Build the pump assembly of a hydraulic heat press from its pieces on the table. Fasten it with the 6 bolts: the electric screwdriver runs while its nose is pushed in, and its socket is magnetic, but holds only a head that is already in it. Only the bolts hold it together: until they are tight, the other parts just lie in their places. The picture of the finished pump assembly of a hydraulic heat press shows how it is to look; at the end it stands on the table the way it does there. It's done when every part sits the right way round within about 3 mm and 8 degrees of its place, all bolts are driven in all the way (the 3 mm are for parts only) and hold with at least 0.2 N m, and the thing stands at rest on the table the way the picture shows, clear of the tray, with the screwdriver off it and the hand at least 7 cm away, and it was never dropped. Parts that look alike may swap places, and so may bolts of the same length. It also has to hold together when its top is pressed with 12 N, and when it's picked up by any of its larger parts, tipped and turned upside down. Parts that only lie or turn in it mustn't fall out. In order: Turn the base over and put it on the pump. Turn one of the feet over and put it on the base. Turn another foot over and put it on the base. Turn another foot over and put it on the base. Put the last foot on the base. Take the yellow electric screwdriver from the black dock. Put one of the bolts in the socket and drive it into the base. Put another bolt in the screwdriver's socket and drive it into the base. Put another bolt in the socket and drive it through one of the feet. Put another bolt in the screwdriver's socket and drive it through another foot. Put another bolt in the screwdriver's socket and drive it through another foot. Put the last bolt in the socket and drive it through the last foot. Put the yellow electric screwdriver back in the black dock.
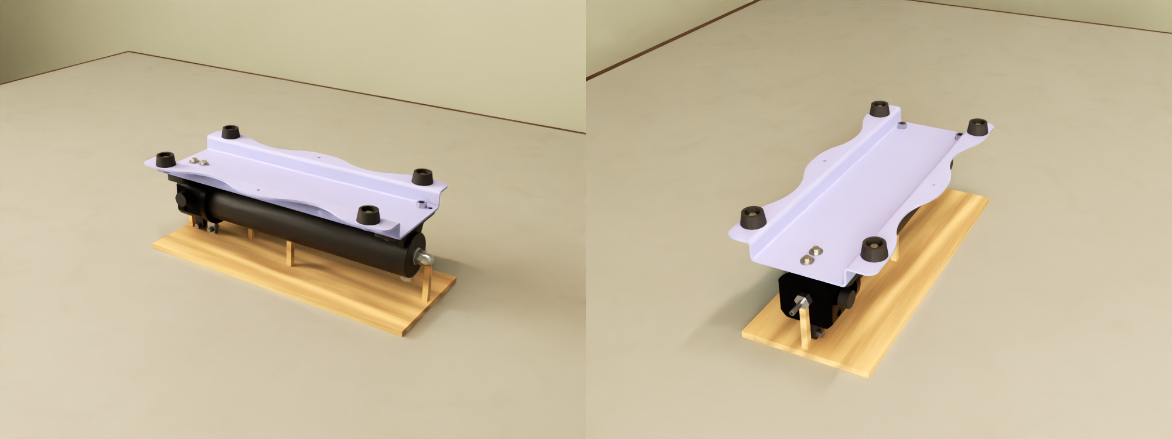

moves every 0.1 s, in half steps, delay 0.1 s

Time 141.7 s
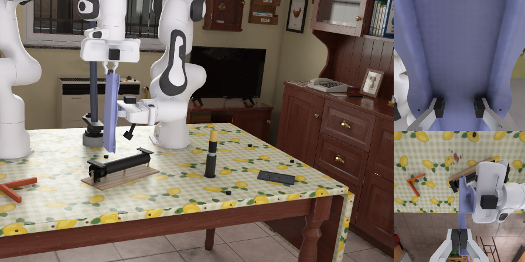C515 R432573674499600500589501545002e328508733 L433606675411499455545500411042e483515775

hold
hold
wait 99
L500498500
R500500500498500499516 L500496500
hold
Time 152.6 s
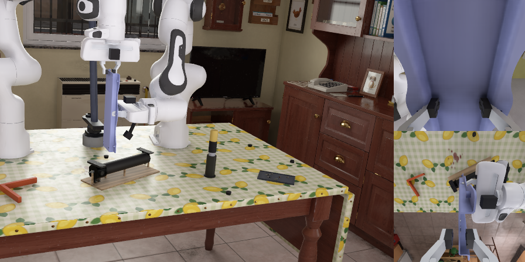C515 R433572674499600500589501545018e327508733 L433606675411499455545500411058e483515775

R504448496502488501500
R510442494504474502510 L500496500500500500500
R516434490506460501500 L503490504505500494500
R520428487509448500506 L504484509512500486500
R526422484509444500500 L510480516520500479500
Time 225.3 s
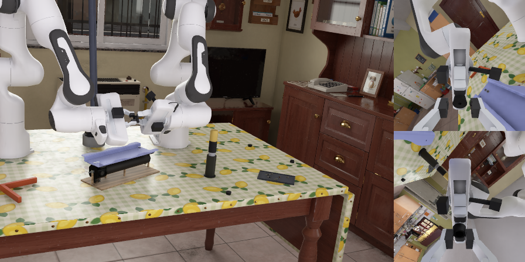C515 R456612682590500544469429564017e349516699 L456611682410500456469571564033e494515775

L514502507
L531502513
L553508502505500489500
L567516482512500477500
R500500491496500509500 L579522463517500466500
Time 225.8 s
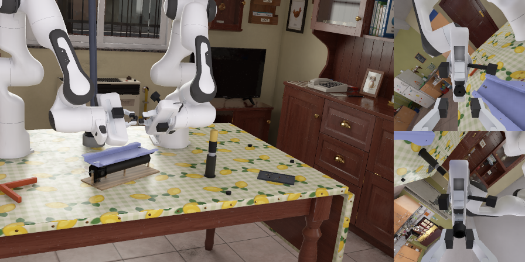C515 R456612682590500544469430564017e349516699 L464613683410506456472570565032e496514777

R498502477490500520500 L588528459521500459500
R485506468484500532500 L597534459522500455500
R466514465479500543500 L602540461522500455500
R453520470475500550500 L600544465522500455500
R444530479473500554500 L598546469521498454500
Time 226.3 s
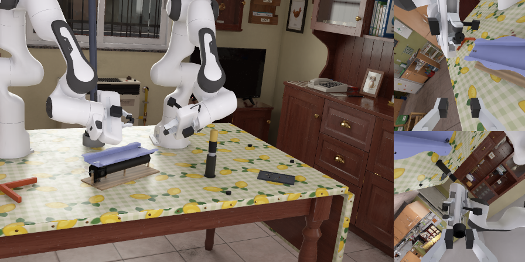C515 R451614675586529543487432572017e345512708 L489622673420546462498562578032e499516773

R441536488473500554500 L597548470521498454500
R441538493473498554500 L598550473521498454500
R441540497473498554500 L599554476521500454500
R442542500471500553500 L599556480521500454500
R443542503471500553500 L597560486522498455500
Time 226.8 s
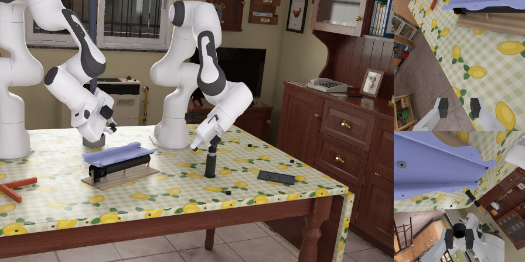C515 R437623672564570532512449585017e342510717 L512633667442577473518544588032e502521765

R444540505473500554500 L592562490521498454500
R447544507474500552500 L589566497521500454500
R450546511475498550500 L587568505520500456500
R452546512476498548500 L573572519520500456500
R456544512478500545500 L560574532519500458500
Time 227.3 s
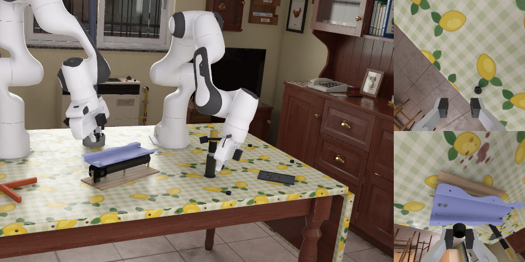C515 R423634674524596511529482594017e341509721 L537649665477597490530517594032e503530753

R471540508484500532500 L534566530513500469500
R485536504 L517554520506500483500
R495524502500498504500 L503532508502500492500
L500516504
hold
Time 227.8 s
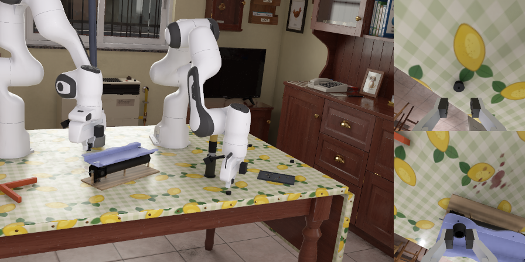C515 R416644675500600500531500595017e344511716 L546664671499600500532500595032e499537746

hold
hold
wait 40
R501502498500500500507
R502508496
R500512496
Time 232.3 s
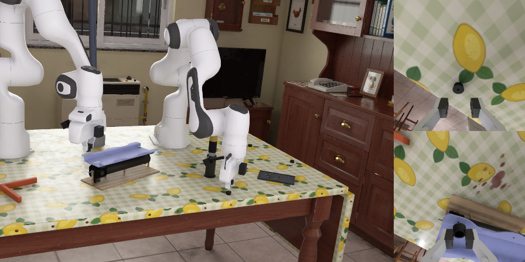C515 R416644675500600500531500595017e345511715 L546665671500600500532500595032e499538746

R499512497
R500510500
R500508500
hold
R500504500
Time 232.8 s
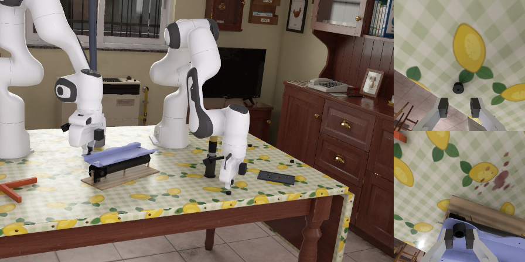C515 R416647675500600500531500595017e346512712 L546665671500600500532500595032e499538746

R500504500
hold
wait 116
L501512498
L500528496
L499534497
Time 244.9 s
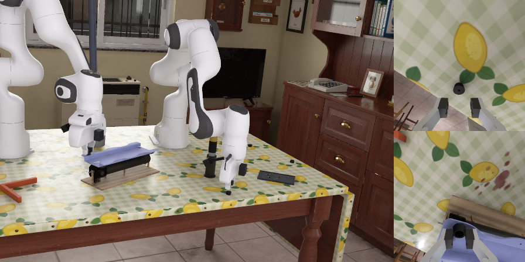C515 R416647675500600500531500595017e346512712 L546666670500600500532500595032e499538745

L499526497
L501514498500500500500
hold
hold
L502500501500500500468
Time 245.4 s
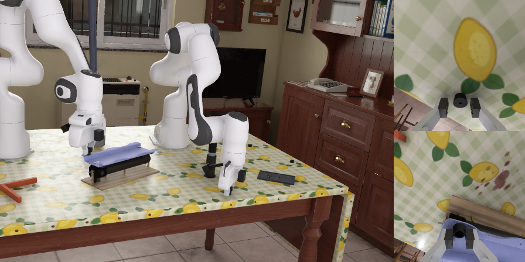C515 R416647675500600500531500595017e346512712 L546671670500600501532499595032e500542742

hold
L500500500
hold
hold
hold
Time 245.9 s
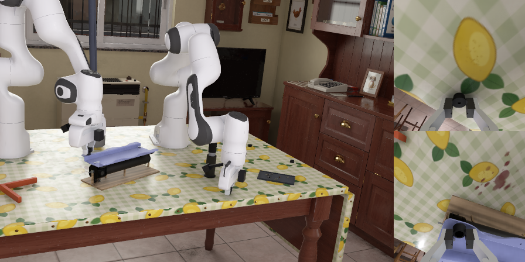C515 R416647675500600500531500595017e346512712 L546671670500600501532499595019e500542742

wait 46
R500502500500500500515
R500502500500500500513
hold
hold
hold
R500490500 L498488499
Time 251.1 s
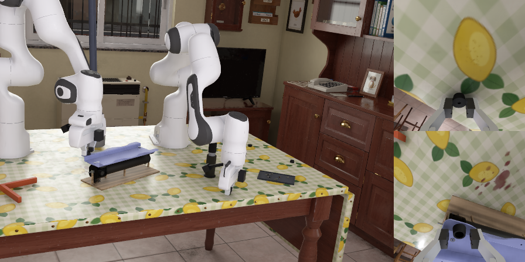C515 R416647675500600500531500595030e346512711 L546671670500600501532499595019e500542742

R504474500502500496500 L497470496498500504500
R515464496507500486500 L485452481494500513500
R526462493514500471500 L465442467487500525500
R533462492519502462500 L444438461484500532500
R537460489521502459500 L431436468482500536500
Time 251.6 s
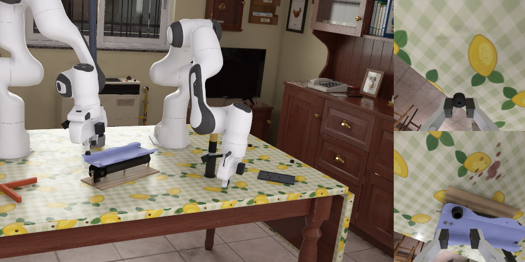C515 R420640674515599508530488595030e344510717 L541661665488599494531509595019e502537746

R538460490522500455500 L419440478482500540500
R541458489523500453500 L411442487481500542500
R544456488524502452500 L404444495481500542500
R546454489524502452500 L401444502479500541500
R545454491525500450500 L402446509480502544500
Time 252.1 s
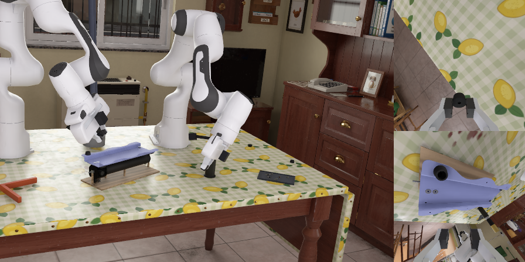C515 R431628671553581527519458589030e342510718 L518645661455587478523535591019e505528756

R545452491525500450500 L401450515480502544500
R544452493525502450500 L400452522480500544500
R545452500525502450500 L396452524481500542500
R543458508525500450500 L399452528481502542500
R537468521527500451500 L397452531480502544500
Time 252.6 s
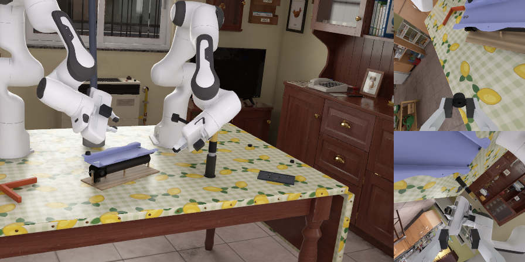C515 R443615670581542540495436577030e343511712 L491632666427559464505557582019e503521766

R524480532526500453500 L401452538480502544500
R507496539524500456500 L403452541479502541500
R500506536518500464500e508520448 L409452544479502541500
R511508528512500481500 L412452546481502542500
R520504519 L427458544483500538500
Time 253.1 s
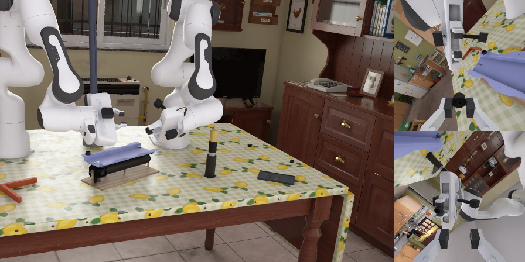C515 R448612678590501544470430565030e345515700 L466619676412521457482569570019e499516773

R514502512 L445468535486500529500
L465480525490502520500
hold
L498500504
L500500500
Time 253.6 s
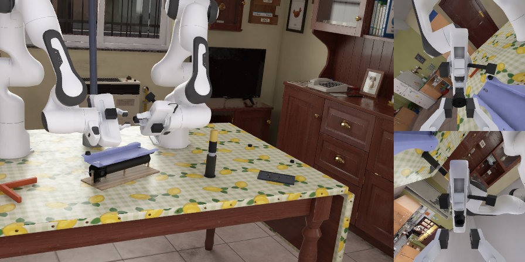C515 R450613680590500544469429563030e347516698 L456613683410500456469571564019e497515775

hold
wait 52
R505498503
R514498507
R519498512
R517500511
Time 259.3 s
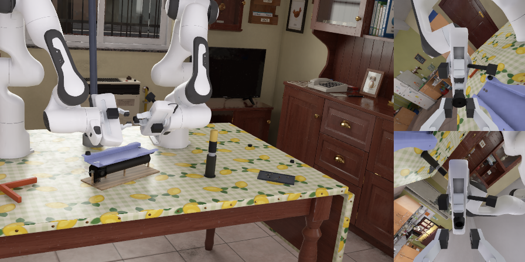C515 R453612681590500545469429563030e347516698 L456613683410500456469571564019e497515775

R514500507
R513500506
R509500504
hold
hold
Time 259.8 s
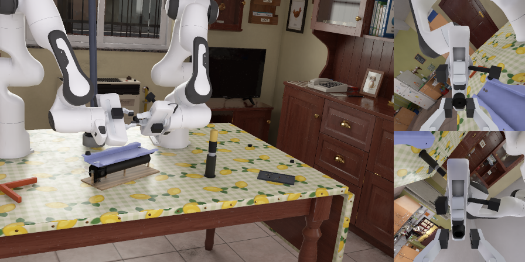C515 R455612683590500544469429563030e348517698 L456613683410500456469571564019e497515775

R500500500500500500470
hold
hold
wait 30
L500500500500500500515
L500500500500500500513
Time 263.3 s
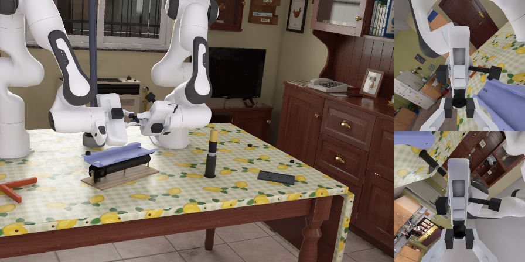C515 R455612683590500544469429563017e348517698 L456613683410500456469571564019e497515775

hold
hold
R500500500 L502500501
L515500510
L532500521
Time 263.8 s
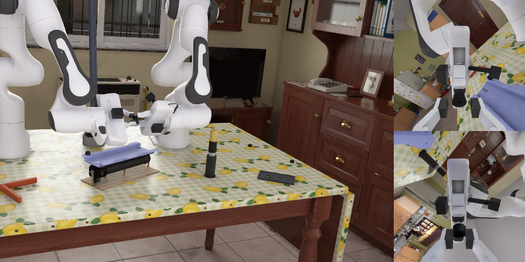C515 R455612683590500544469429563017e348517698 L456613683410500456469571564032e497515775

L550504534503500495500
R501502498499500502500 L559508547506500487500
R506506492495500511500 L568512561510500480500
R513512482489500521500 L570516571511500479500
R516520468482500536500 L571520578512500477500
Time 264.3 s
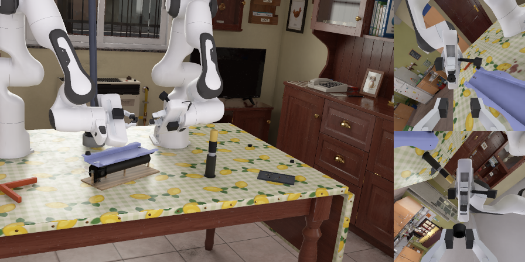C515 R456613682589506544472429565017e348517698 L471615695411512456476570567032e496512783

R517530457477500547500 L569520581512502477500
R512532450473500549500 L570520580512502477500
R505532449472500551500 L570522580512502477500
R493534447471502553500 L571524582512502477500
R485536450471502553500 L573524583512502477500
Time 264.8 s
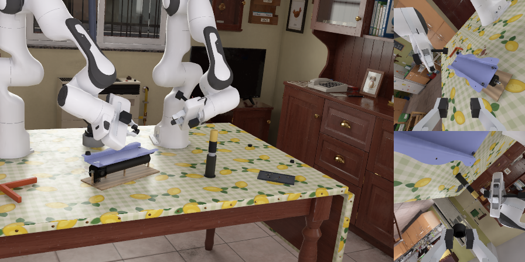C515 R459623668574555538503441581017e351517701 L492621719417536458491566575032e490508800

R474538454473500554500 L570524584513502478500
R468536462473500554500 L570522584513502478500
R459538471471500553500 L571522582513500475500
R453540481472500551500 L574522580513500475500
R447538489472500551500 L573522579512502477500
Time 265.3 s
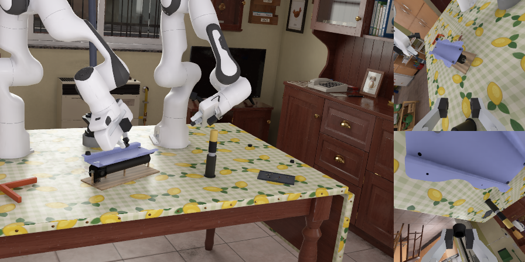C515 R451632659543588522523466591017e354517702 L509626738425555462503559581032e486508807

R445536497474500552500 L571524582513502478500
R447530503475500550500 L569526581514502476500
R450530506478500545500 L569526581513502475500
R466530505486500529500 L568524583513500475500
R484532505496500513500 L569524586514500476500
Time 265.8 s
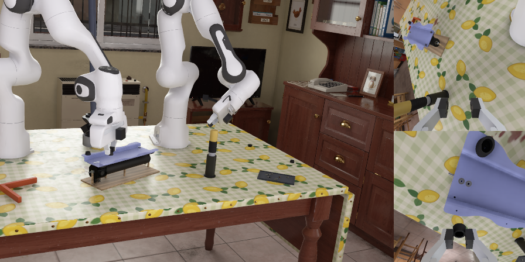C515 R438640659503600500532499595017e356517706 L527632760438573469514549586032e484508811

R494522504 L570526584514502476500
L570528584512502477500
L570528584512500477500
L569530586514500476500
L568530583514500476500
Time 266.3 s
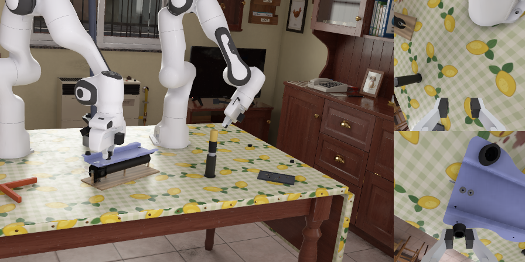C515 R437644659500600500532500595017e358518705 L547640785457588479524534591032e489508811

L570528584514500476500
L572530585513500475500
L570532584513500475500
L565532584514500476500
L565530584515500474500
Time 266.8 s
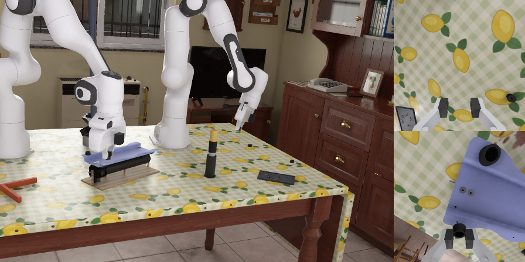C515 R437644659500600500532500595017e358518705 L563647805474596487529520594032e499509810

L565534584513500475500
L566538582513500475500
L562544578513500475500
L554546567512500477500
L535546542509500487500
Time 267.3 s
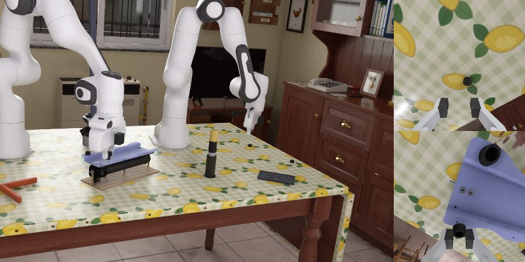C515 R437644659500600500532500595017e358518705 L579657826495600497531504595032e516513809

L516542517505500494500
L506526505
L502510501
hold
L501500498501500498500
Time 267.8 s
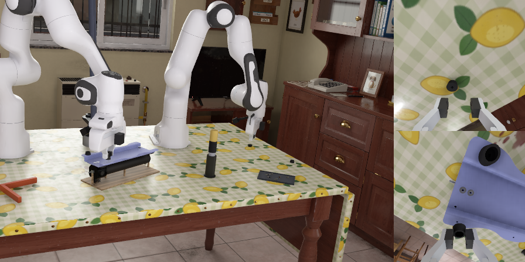C515 R437644659500600500532500595017e358518705 L583664830499600500532500595032e528519809

hold
hold
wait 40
R499502497500500500507
R498506495
R498510495
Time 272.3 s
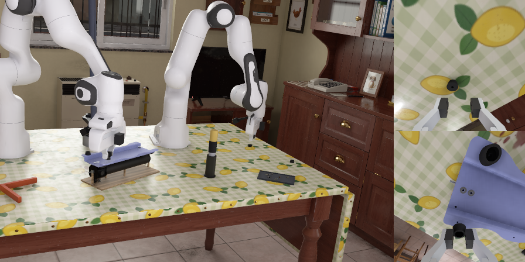C515 R437644659500600500532500595017e359518704 L583664830500600501532500595032e528519809

R499510497
R498508499
R498506499
R500506500
hold
